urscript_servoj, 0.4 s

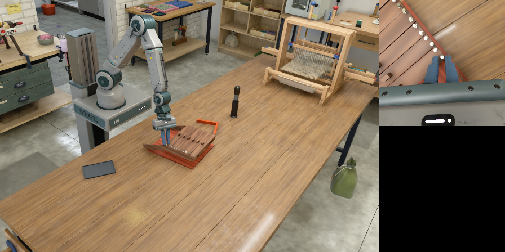R joints -20 30 -22 131 -3 6 32, 496 -29 851, 28 -17 -94, -45 -89 3, 11. Torso joints 506. Base. Camera 1400 -1061 1863, -50 67 -55, 79 62 4
servoj([-0.3563, 0.5177, -0.3779, 2.2809, -0.0554, 0.0972, 0.5619])
rq_move(229)
set_torso([0.506])
set_base([0.000, 0.000, 0.0000])

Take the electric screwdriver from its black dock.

servoj([-0.3707, 0.4878, -0.3896, 2.2910, -0.0623, 0.1162, 0.5577])
set_base([0.000, 0.000, 0.0003])
